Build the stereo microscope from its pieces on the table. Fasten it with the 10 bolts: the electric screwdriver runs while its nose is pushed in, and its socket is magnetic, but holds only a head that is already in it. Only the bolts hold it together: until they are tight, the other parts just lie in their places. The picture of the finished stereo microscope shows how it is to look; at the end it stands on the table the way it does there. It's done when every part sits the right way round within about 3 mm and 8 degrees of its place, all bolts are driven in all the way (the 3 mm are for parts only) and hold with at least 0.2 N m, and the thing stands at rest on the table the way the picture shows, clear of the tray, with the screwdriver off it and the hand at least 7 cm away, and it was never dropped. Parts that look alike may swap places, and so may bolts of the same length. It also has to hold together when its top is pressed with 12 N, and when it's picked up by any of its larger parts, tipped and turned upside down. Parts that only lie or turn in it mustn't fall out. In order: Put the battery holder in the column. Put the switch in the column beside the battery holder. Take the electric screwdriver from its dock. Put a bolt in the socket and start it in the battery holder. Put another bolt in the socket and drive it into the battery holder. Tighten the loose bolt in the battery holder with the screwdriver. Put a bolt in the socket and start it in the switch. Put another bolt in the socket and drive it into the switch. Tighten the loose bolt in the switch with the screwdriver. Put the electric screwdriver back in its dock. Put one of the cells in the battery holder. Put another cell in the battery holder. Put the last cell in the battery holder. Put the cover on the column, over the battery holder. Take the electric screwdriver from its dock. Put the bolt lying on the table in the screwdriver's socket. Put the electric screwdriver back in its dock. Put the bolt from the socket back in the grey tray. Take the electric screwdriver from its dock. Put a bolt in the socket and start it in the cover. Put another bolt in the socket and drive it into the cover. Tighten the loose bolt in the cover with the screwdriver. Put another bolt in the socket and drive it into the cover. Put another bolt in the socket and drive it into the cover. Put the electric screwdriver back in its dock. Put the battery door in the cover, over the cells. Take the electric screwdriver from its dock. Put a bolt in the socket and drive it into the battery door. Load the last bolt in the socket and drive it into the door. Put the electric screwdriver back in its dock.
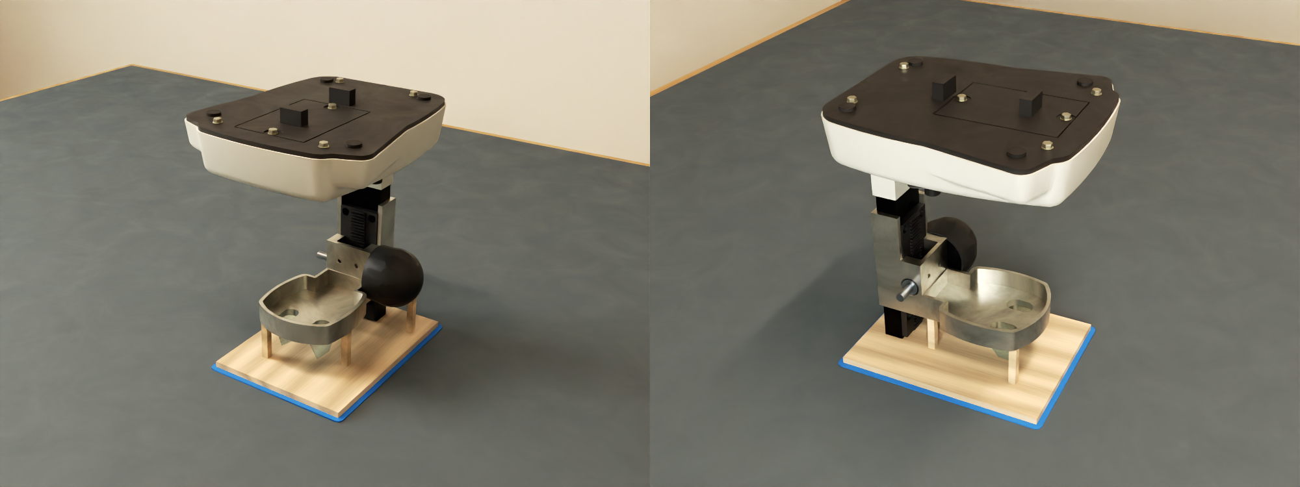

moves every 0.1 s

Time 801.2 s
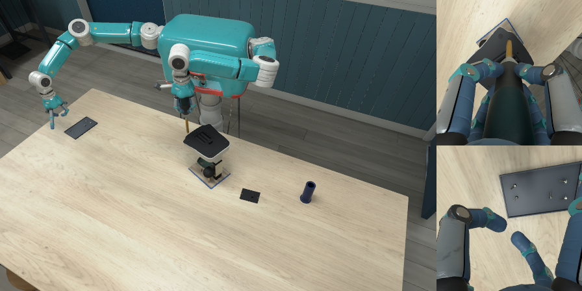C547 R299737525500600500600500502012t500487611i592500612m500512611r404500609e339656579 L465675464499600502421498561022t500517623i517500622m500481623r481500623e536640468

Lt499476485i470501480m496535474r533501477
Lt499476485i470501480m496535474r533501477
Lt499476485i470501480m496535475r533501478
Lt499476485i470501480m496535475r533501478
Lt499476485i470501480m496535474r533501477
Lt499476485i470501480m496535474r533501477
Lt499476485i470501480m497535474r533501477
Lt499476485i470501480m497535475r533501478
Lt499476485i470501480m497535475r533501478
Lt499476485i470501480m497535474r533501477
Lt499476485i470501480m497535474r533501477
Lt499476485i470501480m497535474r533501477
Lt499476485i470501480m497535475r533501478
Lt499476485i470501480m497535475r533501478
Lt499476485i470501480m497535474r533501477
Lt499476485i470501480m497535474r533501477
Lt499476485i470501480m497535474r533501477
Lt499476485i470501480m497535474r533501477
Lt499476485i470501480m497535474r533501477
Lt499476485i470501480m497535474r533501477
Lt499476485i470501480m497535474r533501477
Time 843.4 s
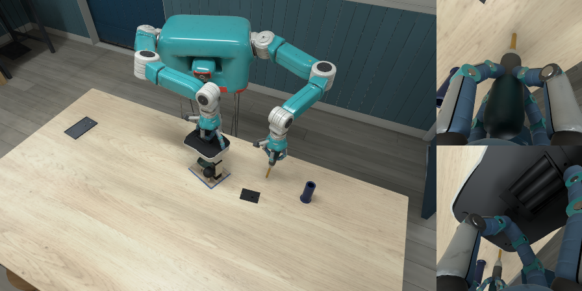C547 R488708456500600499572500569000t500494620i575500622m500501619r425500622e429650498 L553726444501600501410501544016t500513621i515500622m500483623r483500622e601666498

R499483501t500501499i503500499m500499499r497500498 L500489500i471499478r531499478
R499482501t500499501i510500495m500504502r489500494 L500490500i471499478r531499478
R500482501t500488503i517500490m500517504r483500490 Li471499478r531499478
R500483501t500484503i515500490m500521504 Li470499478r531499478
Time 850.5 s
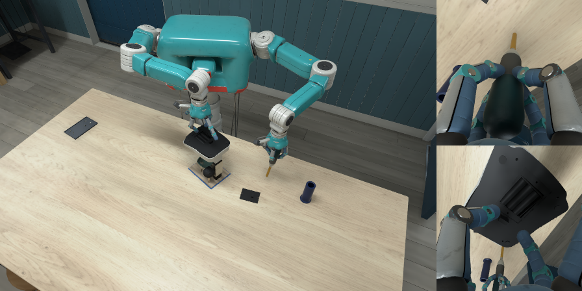C547 R477698461500600499579501562032t500477623i596500608m500523623r407500612e418642498 L553723444501600500410501544016t500513621i515500622m500483623r483500622e601664498

R456495522500512500500 Li470499478m500531478r531499478
R456495524501512500500 Li470499478r531499478
R455496526501512500500 Li470499478r531499477
R455496526501512500500 Li470499478r531499477
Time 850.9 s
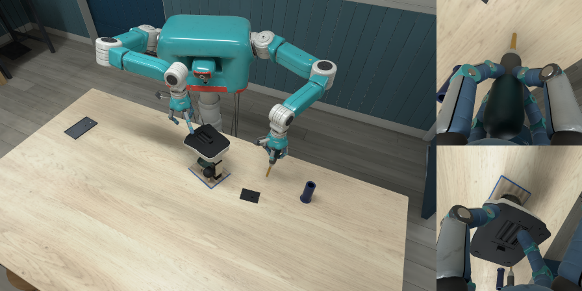C547 R458697471500600499589500546032t500477623i596500608m500523623r407500612e395638502 L553723444501600500410501544016t500513621i515500622m500483623r483500622e601664498

R455495526500512500500 Li470499478r531499477
R455495525500512500500 Li470499478r531499477
R456496526501512500500 Li470499478r531499477
R455496526501512501500 Li470499478r531499477
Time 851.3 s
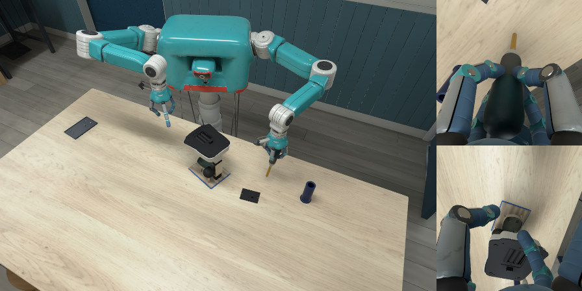C547 R441695480500600499595500532032t500477623i596500608m500523623r407500612e375635511 L553723444501600500410501544016t500513621i515500622m500483623r483500622e601664498

R454496526501512501500 Li470499478r531499477
R455496526501512500500 Li470499478r531499477
R456496526501512500500 Li470499478r531499477
R455496526500512500500 Li470499478r531499477
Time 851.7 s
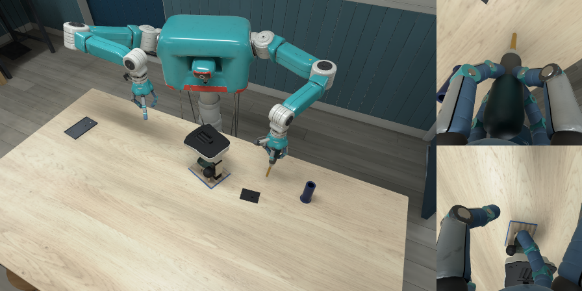C547 R421694491500600500599500514032t500477623i596500608m500523623r407500612e358634527 L553723444501600500410501544016t500513621i515500622m500483623r483500622e601664498

R455495526500512500500 Li470499478r531499477
R455495525500512500500 Li470499478r531499477
R455495523501512501500 Li470499478r531499477
R462496519501509501500 Li470499478r531499477
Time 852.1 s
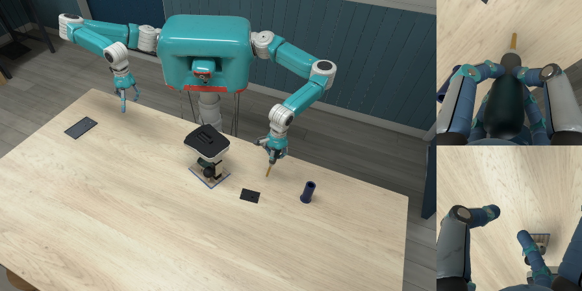C547 R399693503500600500600500493032t500477623i596500608m500523623r407500612e345635548 L553723444501600500410501544016t500513621i515500622m500483623r483500622e601665498

R473497513500506500500 Li470499478r531499477
R484498506500504500500 Li470499478r531499477
R494498502 Li470499478r531499477
Li470499478r531499477
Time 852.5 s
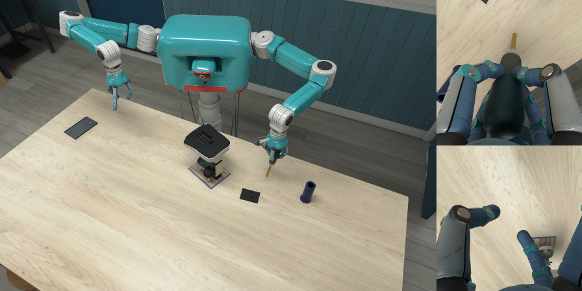C547 R393693505500600500599500489032t500477623i596500608m500523623r407500612e342636556 L553723444501600500410501544016t500513621i515500622m500483623r483500622e601665498

Li470499478r531499477
Li470499478r531499477
Li470499478r531499477
Li470499478r531499477
Li470499478r531499477
Li470499478r531499477
Li470499478r531499477
Li470499478r531499477
Li470499478r531499477
Li470499478r531499477
Li470499478r531499477
Li470499477r531499477
Li470499477r531499477
Li470499478r531499477
Li470499478r531498477
Li470498478r531498477
Li470498477r531498477
Li470498477r531498477
Li470498478r531498477
Li470498478r531498477
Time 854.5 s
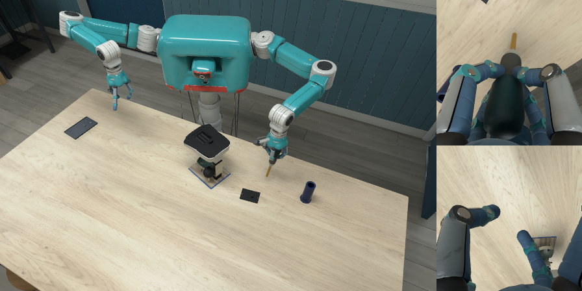C547 R393693505500600500599500489032t500477623i596500608m500523623r407500612e342636556 L553723444501600500410501544016t500513621i515500622m500483623r483500622e601665498

Li470498477r531498477
Li470498477r531498477
Li470498477r531498477
Li470498477r531498477
Li470498477r531498477
Li470498477r531498477
Li470498477r531498477
Li470498477r531498477
Li470498477r531498477
Li470498477r531498477
Li470498477r531498477
Li470498477r531498477
Li470498477r531498477
Li470498477r531498477
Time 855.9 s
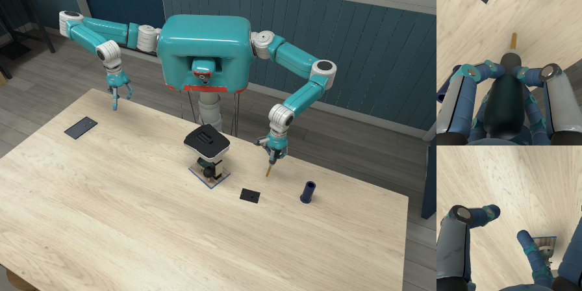C547 R393693505500600500599500489032t500477623i596500608m500523623r407500612e343636556 L553723444501600500410501544016t500513621i515500622m500483623r483500622e601665498

Li470498477r531498477
Li470498477r531498477
Li470498477r531498477
Li470498477r531498477
Li470498477r531498477
Li470498477r531498477
Li470498477r531498477
Li470498477r531498477
Li470498477r531498477
Li470498478r531498477
Li470498478r531498477
Li470498478r531498477
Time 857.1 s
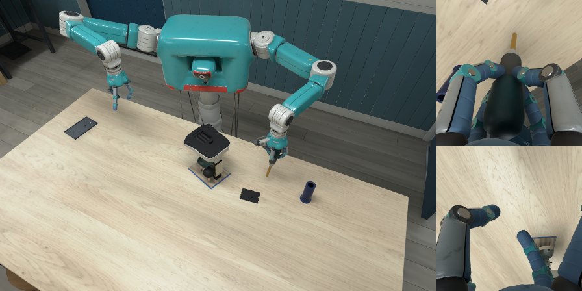C547 R393693505500600500599500489032t500477623i596500608m500523623r407500612e342636556 L553723444501600500410501544016t500513621i515500622m500483623r483500622e601665498

Li470498478r531498477
Li470498478r531498477
Li470498478m500531479r531498477
Li470498478r531498477
Li470498478r531498477
Li470498478r531498477
Li470498478r531498477
Li470498478r531498477
Li470498478r531498477
Li470498478r531498477
Li470498478r531498477
Li470498478r531498477
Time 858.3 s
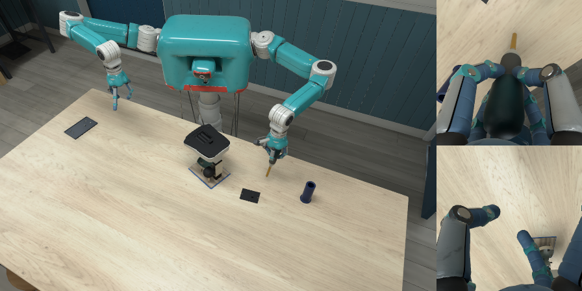C547 R393693505500600500599500489032t500477623i596500608m500523623r407500612e343636556 L553723444501600500410501544016t500513621i515500622m500483623r483500622e601665498

Li470498478r531498477
Li470498478r531498477
Li470498478r531498477
Li470498478r531498477
L500496501i470498478r531498477
L500494501i470498478r531498477
L500489502i470498478r531498477
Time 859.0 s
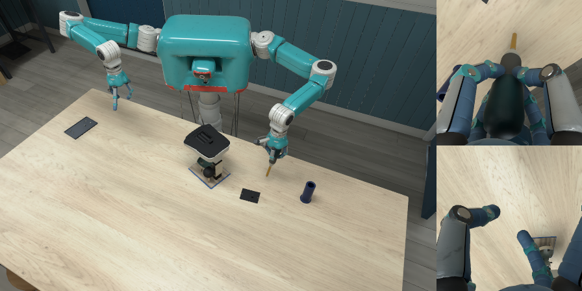C547 R393693505500600500599500489032t500477623i596500608m500523623r407500612e343636556 L553722444501600500410501544016t500513621i515500622m500483623r483500622e601664498

L500484503499500499500i470498478r531498477
L498483504497500497500i470498478r531498477
L497485506496500494500i470498478r531498477
L496494506496500494500i470498478r531498477
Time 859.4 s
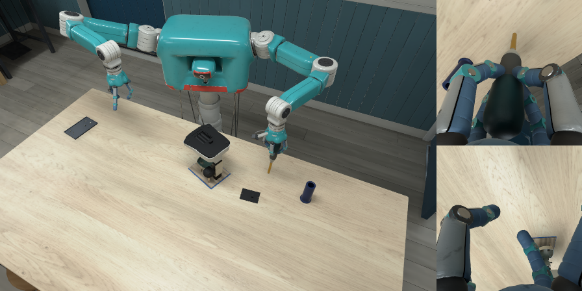C547 R393693505500600500599500489032t500477623i596500608m500523623r407500612e342636556 L553717445506600497410507544016t500513621i515500622m500483623r483500622e601661498

L497503505497500495500i470498478r531498477
L498507503i470498478r531498477
L499505501i470498478r531498477
L500501500i470498478r531498477
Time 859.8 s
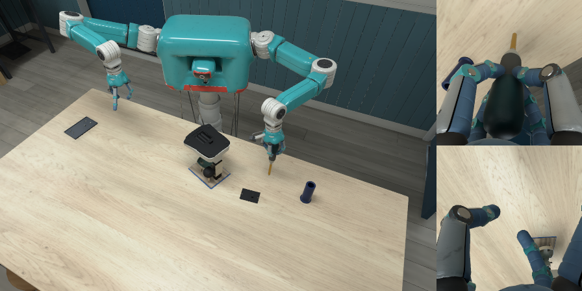C547 R393693505500600500599500489032t500477623i596500608m500523623r407500612e342636556 L552720446510599494411512544016t500513621i515500622m500483623r483500622e601662498

Li470498478r531498477
Li470498478r531498477
Li470498478r531498477
Li470498478r531498477
Li470498478r531498477
Li470498478r531498477
Li470498478r531498477
Li470498478r531498477
Li470498478r531498477
Li470498478r531498477
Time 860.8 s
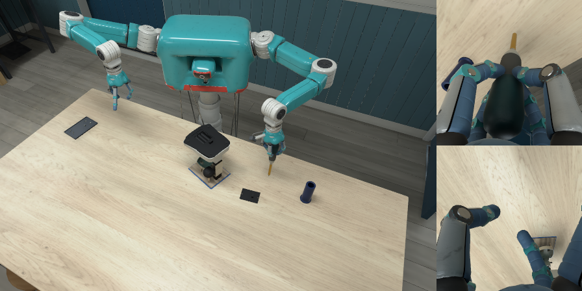C547 R393693505500600500599500489032t500477623i596500608m500523623r407500612e343636556 L552720446510599494411512544016t500513621i515500622m500483623r483500622e601662498

Li470498478r531498477
L500498501i470498478r531498477
Li470498478r531498477
L500500501i470498478r531498477
L499502501i470498478r531498477
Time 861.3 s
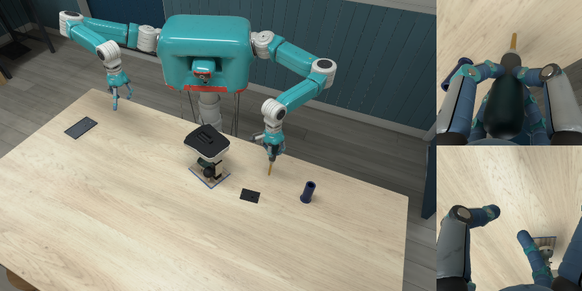C547 R393693505500600500599500489032t500477623i596500608m500523623r407500612e343636556 L552721446510599494411512544016t500513621i515500622m500483623r483500622e601663498

L499504502i470498478r531498477
L499503502i470498478r531498477
L499503502i470498478r531498477
L500503501i470498478r531498477
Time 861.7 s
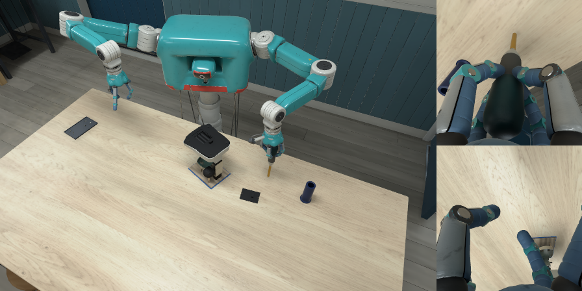C547 R393693505500600500599500489032t500477623i596500608m500523623r407500612e343636556 L551724447510599494411512544016t500513621i515500622m500483623r483500622e601664497

L501503501i470498478r531498477
L501503502i470498478r531498477
L501504502i470498478r531498477
L501504502i470498478r531498477
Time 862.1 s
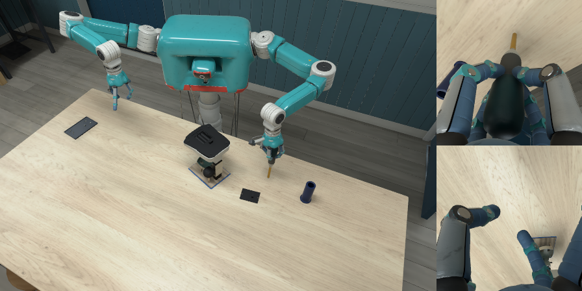C547 R393693505500600500599500489032t500477623i596500608m500523623r407500612e343636556 L552726447510599494411512544016t500513621i515500622m500483623r483500622e601665498

L500503501i470498478r531498477
L500497501i470498478r531498477
Li470498478r531498477
Li470498478r531498477
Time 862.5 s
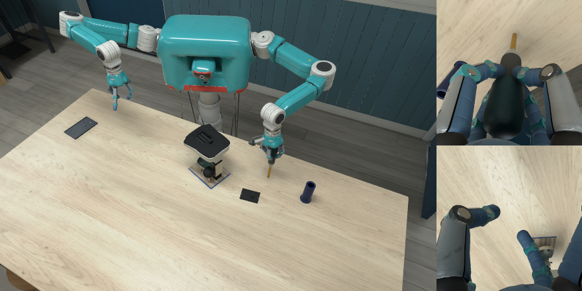C547 R393693505500600500599500489032t500477623i596500608m500523623r407500612e343636556 L552726447510599494411512544016t500513621i515500622m500483623r483500622e601665498

L500498501i470498478r531498477
Li470498478r531498477
Li470498478r531498477
L500499501t500486492i478498486m500523487r523498486
Lt500496498i493499497m500507497r507499497
Lt500501500i501500500m500499500r499500500
Lt500502500i503500500m500498500r497500500
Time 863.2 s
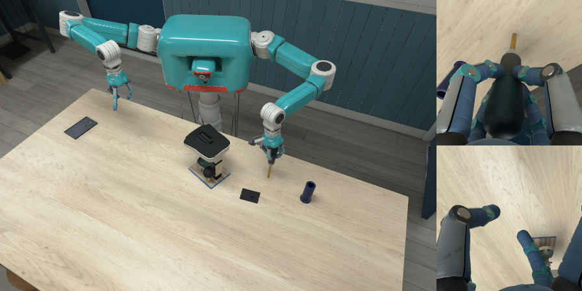C547 R393693505500600500599500489032t500477623i596500608m500523623r407500612e343636556 L552726447510599494411512544019t500514621i515500622m500482623r483500622e601665498

Lt500503500i504500500m500497500r496500500
Lt500503500
hold
Lt500502500i502500500m500498499
Lt500503501i503500501m500499500r499500501
Lt500504502m500499500r499500501
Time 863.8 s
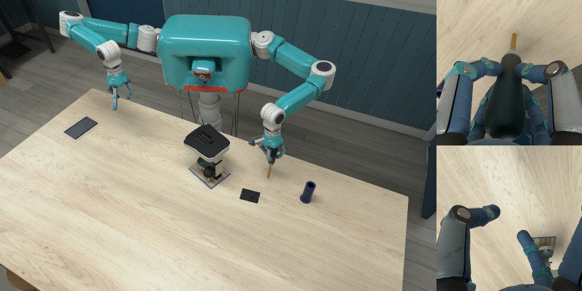C547 R393693505500600500599500489032t500477623i596500608m500523623r407500612e343636556 L552727447510599494411512544026t500518621i519500622m500478623r479500622e601665498

hold
L501500500501500502500i502500500r499500500
L501503500502500504500t500501500i501500500
L501504500503500505500t500501500
